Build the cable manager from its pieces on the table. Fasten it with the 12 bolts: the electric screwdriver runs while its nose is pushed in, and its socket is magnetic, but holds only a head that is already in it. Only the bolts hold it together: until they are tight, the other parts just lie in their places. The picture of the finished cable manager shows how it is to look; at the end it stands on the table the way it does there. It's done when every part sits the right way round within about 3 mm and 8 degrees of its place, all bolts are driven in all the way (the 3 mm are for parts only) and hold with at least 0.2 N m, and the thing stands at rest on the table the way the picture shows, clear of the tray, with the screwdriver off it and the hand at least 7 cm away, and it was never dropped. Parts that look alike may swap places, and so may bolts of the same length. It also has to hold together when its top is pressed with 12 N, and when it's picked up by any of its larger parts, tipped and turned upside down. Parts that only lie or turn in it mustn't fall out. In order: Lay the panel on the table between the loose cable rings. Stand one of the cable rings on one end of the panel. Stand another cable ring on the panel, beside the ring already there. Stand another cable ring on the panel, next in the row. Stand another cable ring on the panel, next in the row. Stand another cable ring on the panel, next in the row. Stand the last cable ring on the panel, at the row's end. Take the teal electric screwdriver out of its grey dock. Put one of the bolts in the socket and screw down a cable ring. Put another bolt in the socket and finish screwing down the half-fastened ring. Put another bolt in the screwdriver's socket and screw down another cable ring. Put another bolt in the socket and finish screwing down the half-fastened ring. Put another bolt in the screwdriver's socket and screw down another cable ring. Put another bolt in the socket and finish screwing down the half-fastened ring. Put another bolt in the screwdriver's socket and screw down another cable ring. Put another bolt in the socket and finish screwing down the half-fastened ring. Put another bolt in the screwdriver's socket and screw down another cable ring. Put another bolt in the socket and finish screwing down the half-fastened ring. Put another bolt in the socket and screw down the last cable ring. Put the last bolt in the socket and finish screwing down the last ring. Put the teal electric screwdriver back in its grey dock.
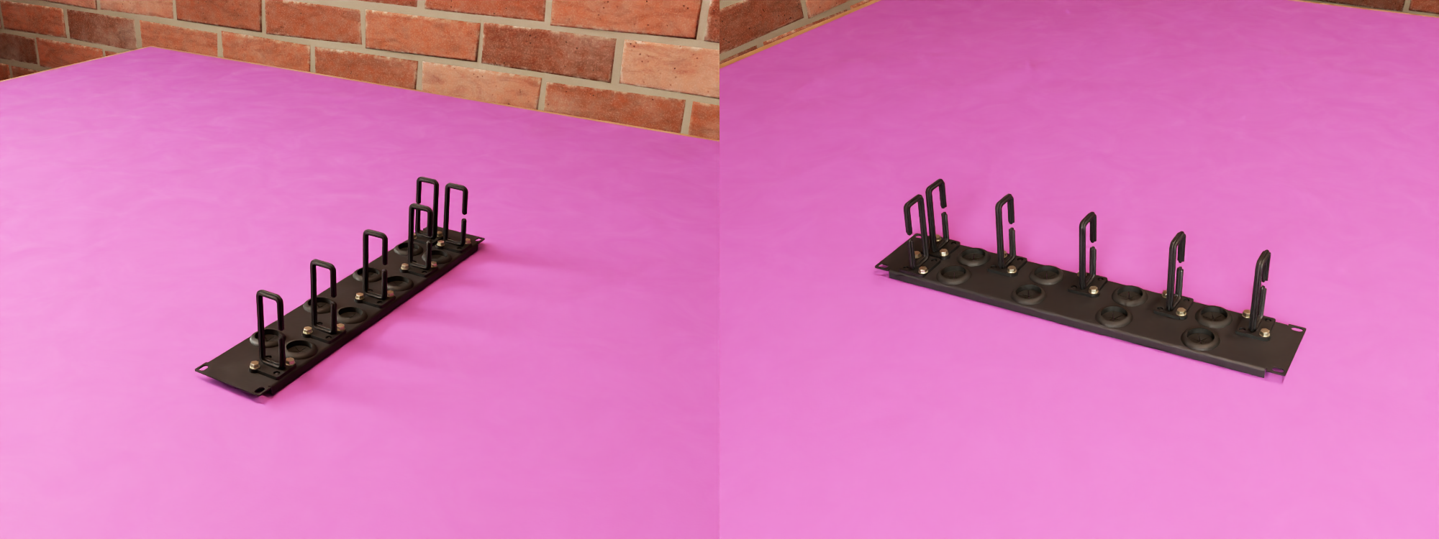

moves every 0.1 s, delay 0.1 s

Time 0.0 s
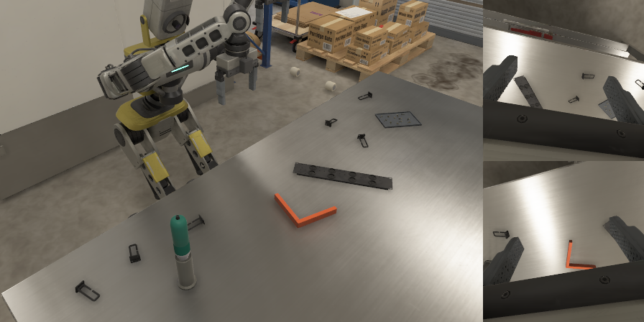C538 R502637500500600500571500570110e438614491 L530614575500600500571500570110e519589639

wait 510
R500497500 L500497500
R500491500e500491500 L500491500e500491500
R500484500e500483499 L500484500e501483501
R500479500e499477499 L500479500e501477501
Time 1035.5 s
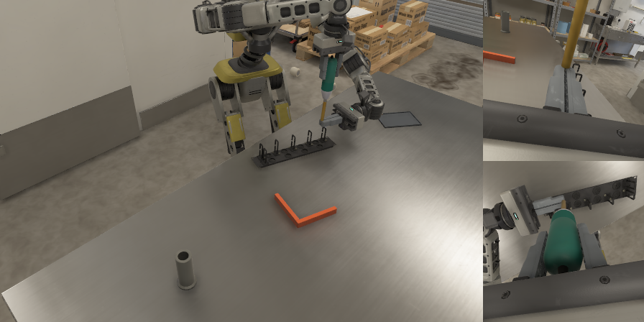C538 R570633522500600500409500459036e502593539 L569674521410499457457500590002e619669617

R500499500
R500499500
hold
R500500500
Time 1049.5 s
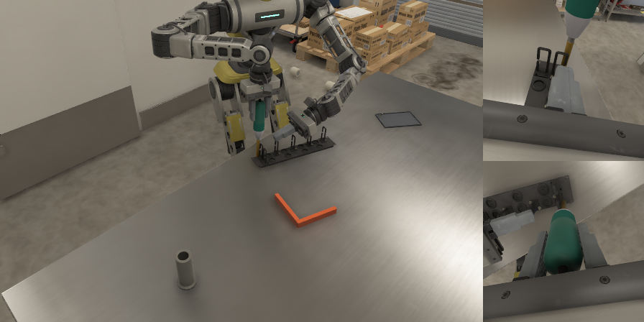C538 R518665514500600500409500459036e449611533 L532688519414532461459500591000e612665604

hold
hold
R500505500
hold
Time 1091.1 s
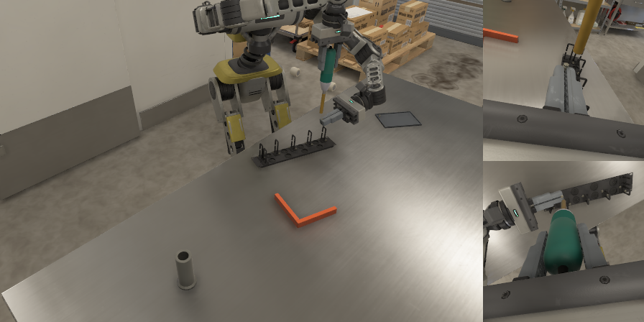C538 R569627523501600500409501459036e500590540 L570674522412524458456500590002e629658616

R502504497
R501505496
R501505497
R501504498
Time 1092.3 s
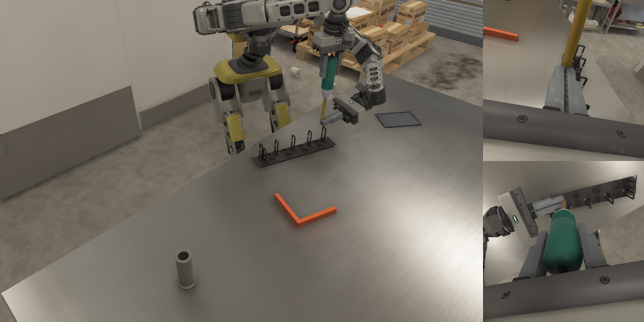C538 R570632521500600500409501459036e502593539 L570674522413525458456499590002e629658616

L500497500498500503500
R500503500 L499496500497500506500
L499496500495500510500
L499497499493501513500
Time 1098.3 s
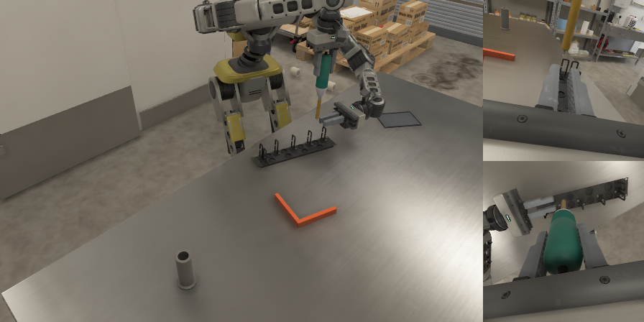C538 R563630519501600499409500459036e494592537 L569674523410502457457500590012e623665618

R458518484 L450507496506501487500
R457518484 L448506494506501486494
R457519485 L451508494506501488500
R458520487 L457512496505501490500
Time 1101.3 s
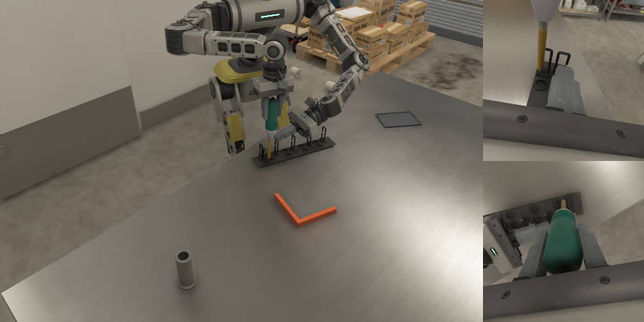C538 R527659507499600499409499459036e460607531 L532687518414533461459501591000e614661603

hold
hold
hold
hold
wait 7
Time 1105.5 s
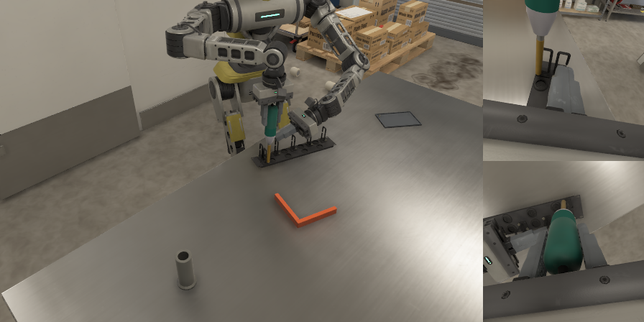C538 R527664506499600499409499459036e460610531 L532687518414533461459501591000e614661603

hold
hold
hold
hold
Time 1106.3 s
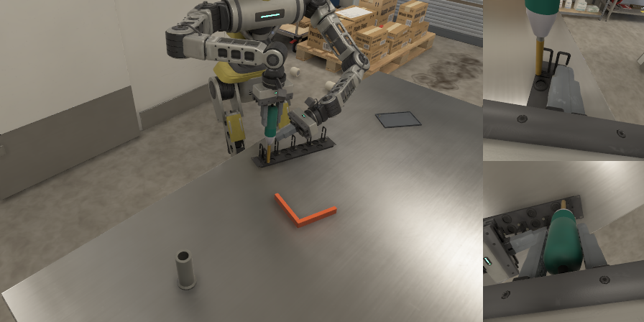C538 R527664506499600499409499459036e460610531 L532687518414533461459501591000e614661603

hold
hold
hold
hold
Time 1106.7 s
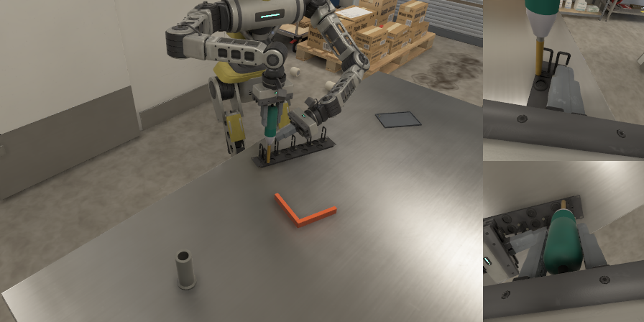C538 R527664506499600499409499459036e460610531 L532687518414533461459501591000e614661603

R500505500
hold
hold
R500505499
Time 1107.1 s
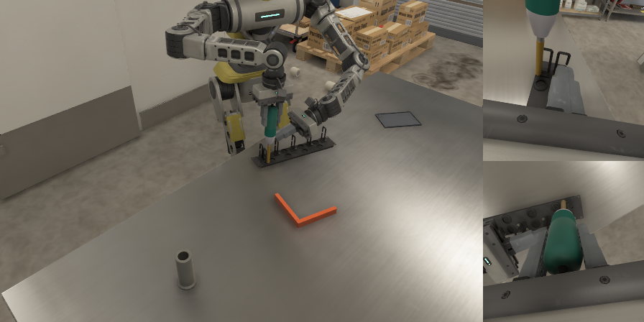C538 R527664506499600499409499459036e460610531 L532687518414533461459501591000e614661603

hold
hold
hold
hold
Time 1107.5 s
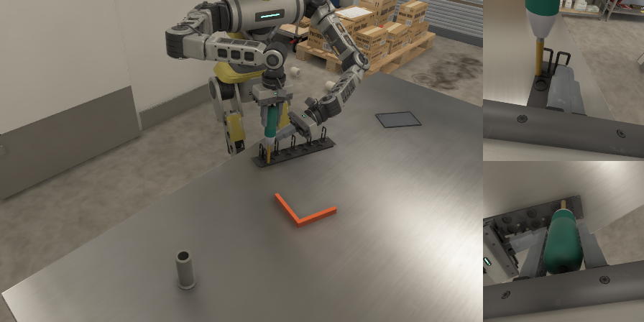C538 R527665506499600499409499459036e460610531 L532687518414533461459501591000e614661603

hold
hold
hold
R501505500
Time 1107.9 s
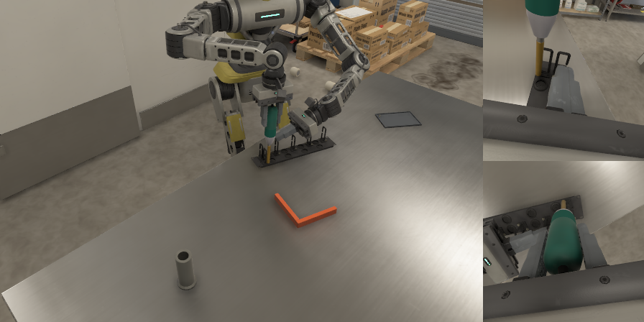C538 R527665506499600499409499459036e460610531 L532687518414533461459501591000e614661603

hold
hold
hold
hold
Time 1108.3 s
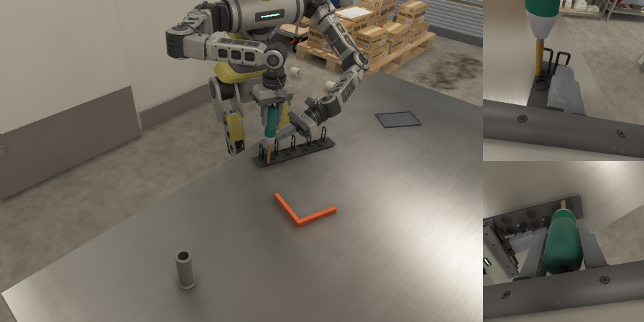C538 R527665506499600499409498459036e460610531 L532687518414533461459501591000e614661603

hold
hold
hold
hold
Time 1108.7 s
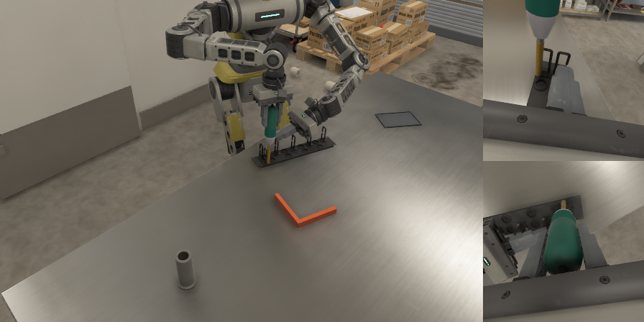C538 R527665506499600499409498458036e460610531 L532687518414533461459501591000e614661603

hold
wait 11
R501502499
R501500500
R501499500
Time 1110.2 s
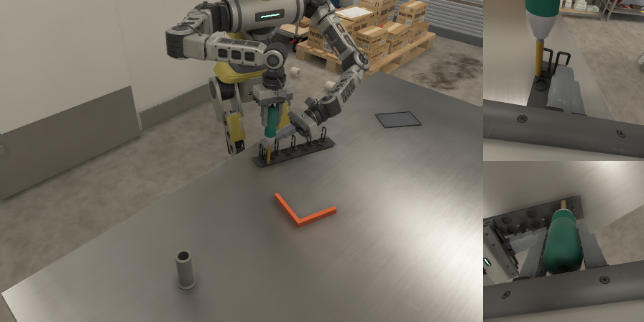C538 R527665506499600499409498459036e460610531 L532687518414533461459501591000e614661603

R501499500
hold
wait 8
R500499500
R500498500
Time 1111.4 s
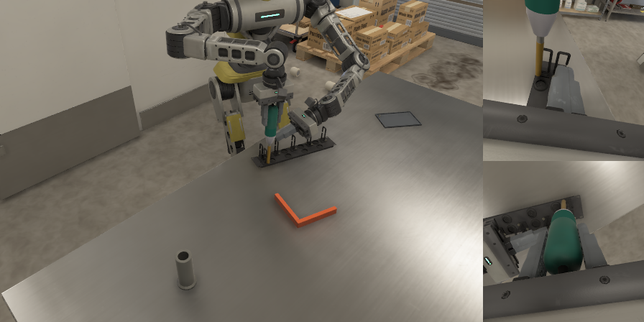C538 R527664506499600499409498459036e460610531 L532687518414533461459501591000e614661603

R500496500
R501492500 L501508501
R501485500 L501507501
R502480500
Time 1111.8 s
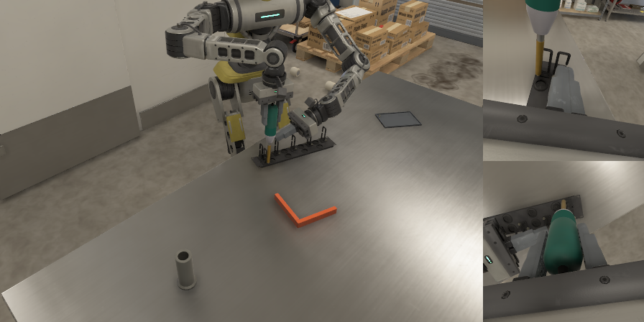C538 R527663506499600499409499459036e460609531 L532687518414533461459501591000e614661603

R503473501 L501502501
R505465502e506482502 L502495502
R511465505 L507487505504499499500
R520468510500500500500 L513479508508497499500
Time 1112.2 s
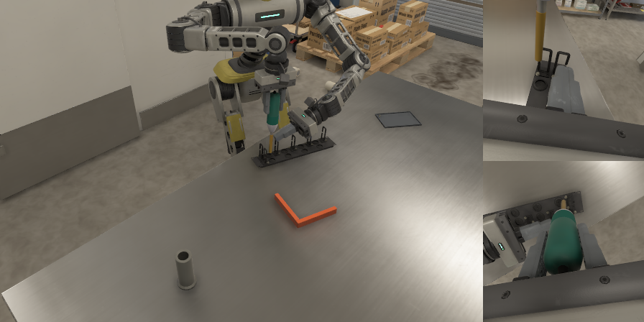C538 R529651506499600499409499459036e461604531 L532687519414534462459500591000e615660602

R528471513 L523481514515495498500
R534472514 L533486520521492497500e535461508
R537472513500500499500 L539491525525489496500
R538472513 L542495527527487496500
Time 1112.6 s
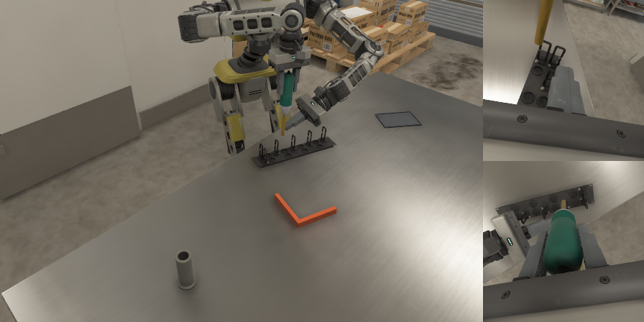C538 R540638511499600499409499459036e473597532 L542679524418544463452483586000e627648605

R537472513 L544499528527485496500
R535473514 L544503527526484496500
R529477513 L544506526526483495500
R521484510 L544507526525483494500
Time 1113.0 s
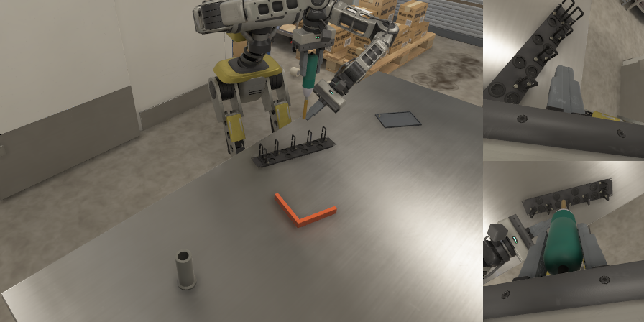C538 R556626517500600500409500459036e489591536 L561678536429563467433456560000e639633614

R512491505 L545506527523481494500
L547506528522480494500
L546506529521479493500
L544507529521478492500
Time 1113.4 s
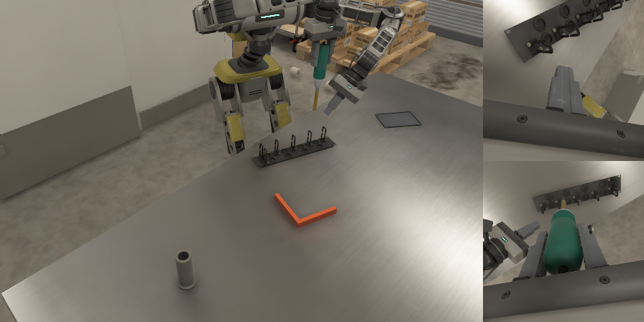C538 R562622520500600500409500459036e496588539 L581681548444579474417448521000e645624625

L544508529519477492500
R500499501 L545509528518477491500e505488522
L546509527517476491500
L546510528515475490500
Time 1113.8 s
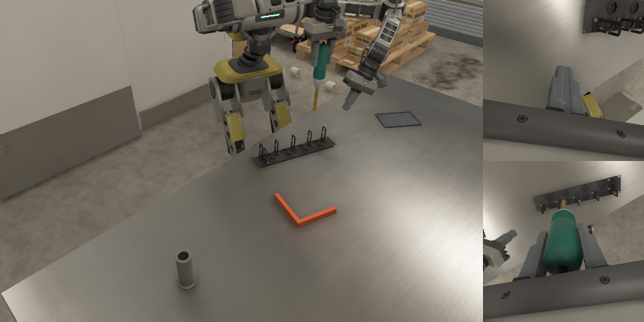C538 R562622520500600500409500459036e496588538 L598684559459589481412456482000e648619636

L546511529514475489500
L545511528512475489500
L544514526511474489500
L543517525510475488500
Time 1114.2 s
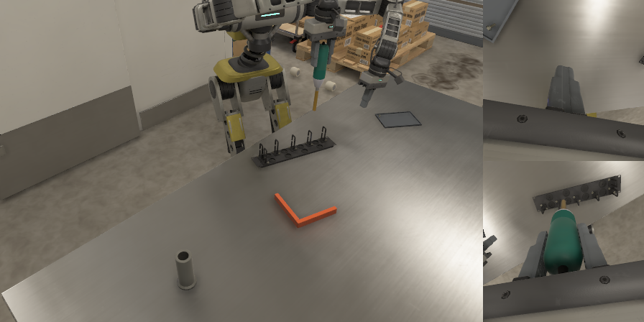C538 R562622520500600500409500459036e495588538 L621689573481598491424480438000e649617645

L535516521507479489500
L524512515504485492500
L513507508502492496500
L505503503501497498500
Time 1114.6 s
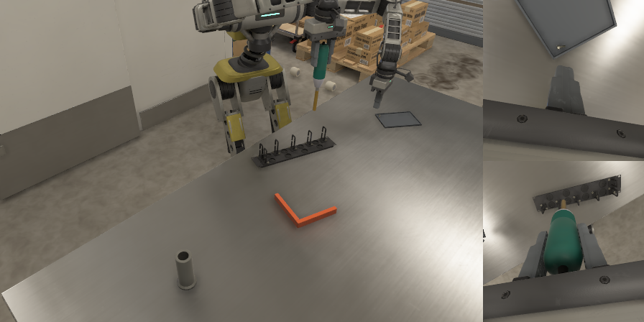C538 R562622520500600500409500459036e495588538 L636695582498600499446498416000e649618650

L501500501
hold
hold
hold
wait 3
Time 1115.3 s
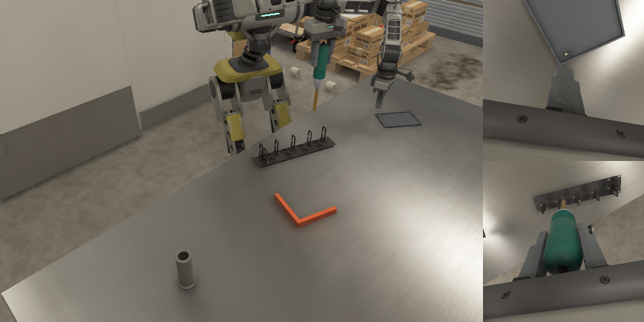C538 R562622520500600500409500459036e495588538 L637696583500600499448499415000e649618651

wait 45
L500502500
L500506501
L499510501
L499513501
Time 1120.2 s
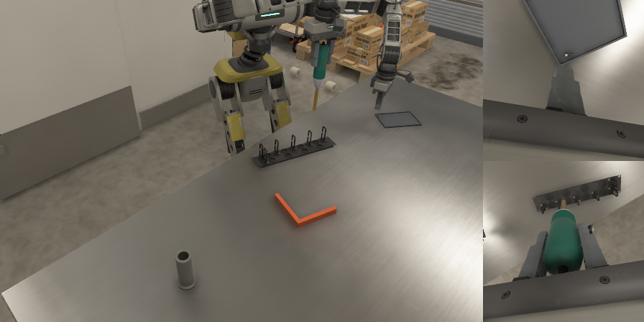C538 R562622520500600500409500459036e495588538 L637698583500600499448499415000e649619650

L500514502
L500512501
L499507500
L500503500
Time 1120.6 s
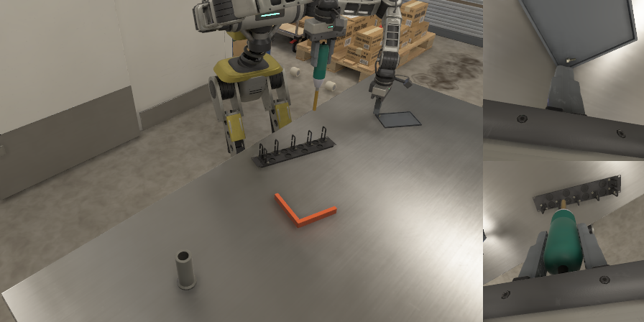C538 R562622520500600500409500459036e495588538 L637703583500600500448499415000e649620649

L501501499
L503500498
L504499497
L504499497
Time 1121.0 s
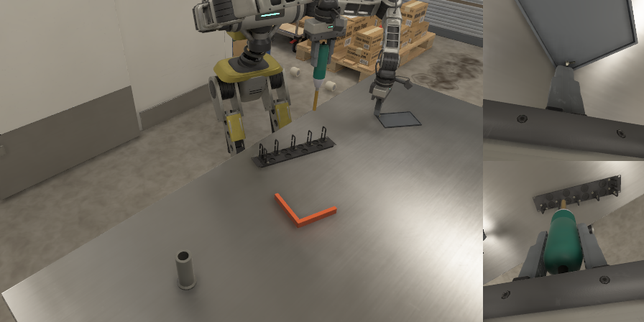C538 R562622520500600500409500459036e495588538 L638704583500600499448499415000e649620649

L504499497
L505500497
L506500496
L506500496
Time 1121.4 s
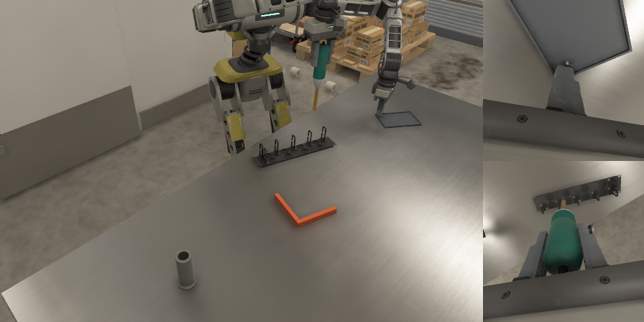C538 R562622520500600500409500459036e495588538 L640703581500600499448499415000e649620648

L504499498
L502498499
L501494500
L500488501
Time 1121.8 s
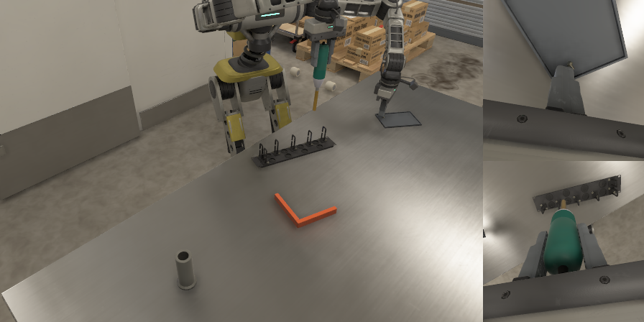C538 R562622520500600500409500459036e495588538 L641703580500600499448499415000e649620647

L499485501
L499486501
L500490501
L500495500
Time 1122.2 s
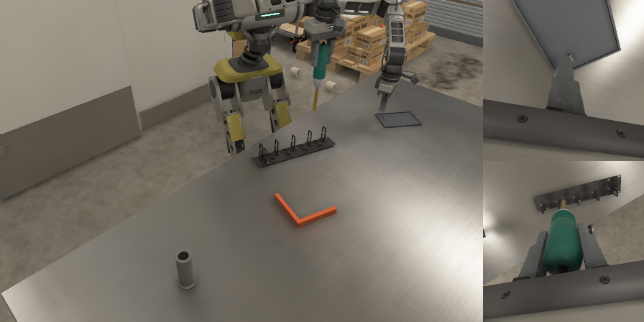C538 R562622520500600500409500459036e495588538 L641697581500600499448499415000e649619649

hold
hold
hold
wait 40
L500500500500496500500
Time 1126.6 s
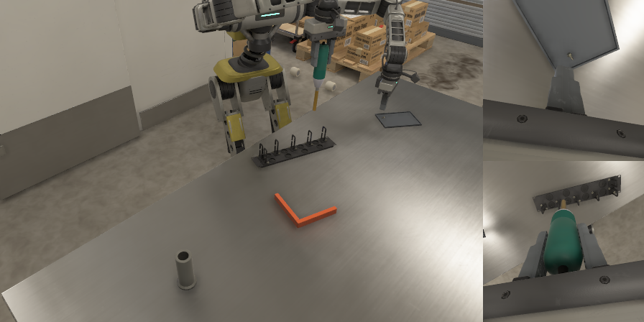C538 R562622520500600500409500459036e495588538 L641696581500600499448499415000e649619649

L501501498500490500500
L501502496500480500500
L501502495500470500500
L501503495500464500500e500499494
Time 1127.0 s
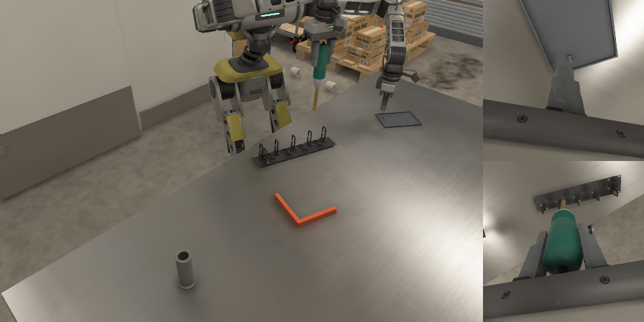C538 R562622520500600500409500459036e495588538 L641697580500600499463499407000e649619648

L502504495500462500514
L502506496500467500508
L501510497500476500500
L500511499500486500500
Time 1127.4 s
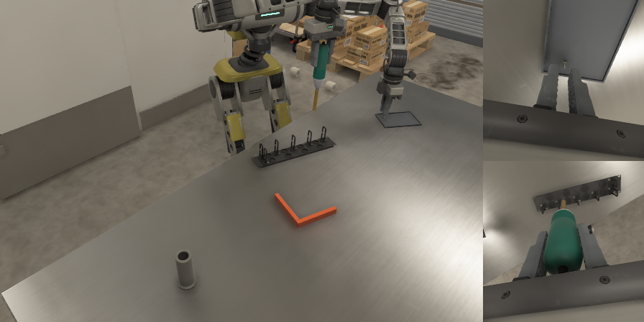C538 R562622520500600500409500459036e495588538 L642699578500600500515500401010e649620646

L500510500500495500504
L500508500
L500506500
L500504501
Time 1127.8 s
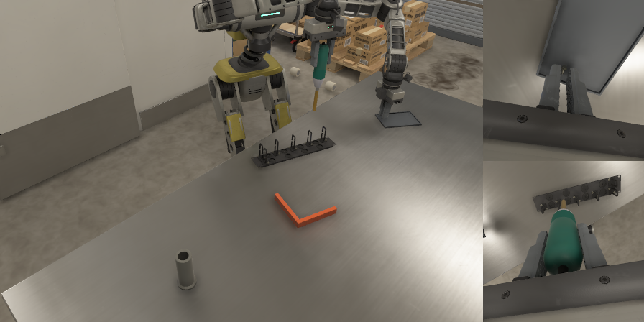C538 R562622520500600500409500459036e495588538 L642703577500600500527500404010e649621644

L500503500
L500502500
L499501500500500500490
hold
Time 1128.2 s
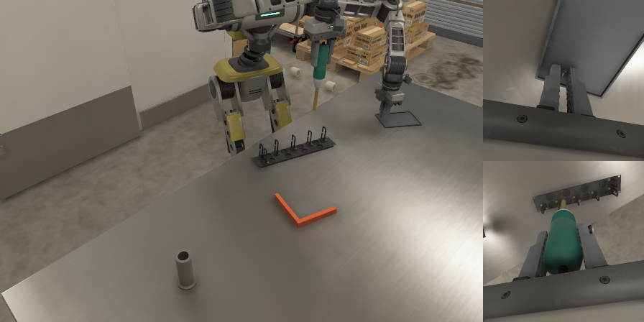C538 R562622520500600500409500459036e495588538 L642705577500600500527500404010e649622644

hold
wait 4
L501500500
L502500501
L503500501
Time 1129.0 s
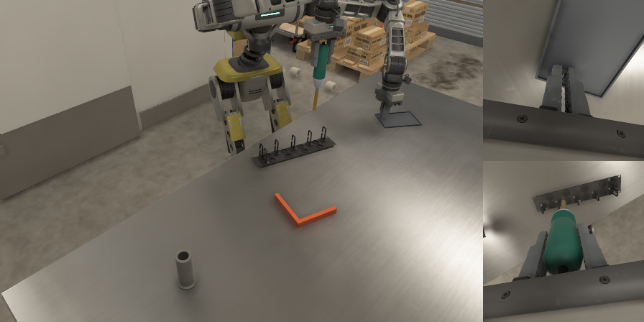C538 R562622520500600500409500459036e495588538 L642705577500600500527500404006e649622644

L505500501
L505499501
L504499501
hold
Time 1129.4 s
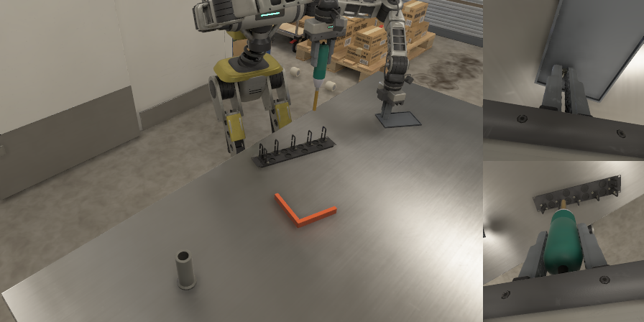C538 R562622520500600500409500459036e495588538 L644705578500600500527500404006e649622644

L501500500500500500515
L500500500500500500503
hold
L498500500
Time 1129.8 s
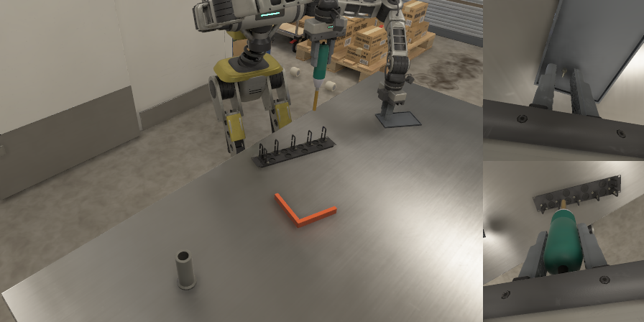C538 R562622520500600500409500459036e495588538 L644704578500600500527500404008e649622645

L496500499
L495500499
L495500498
hold
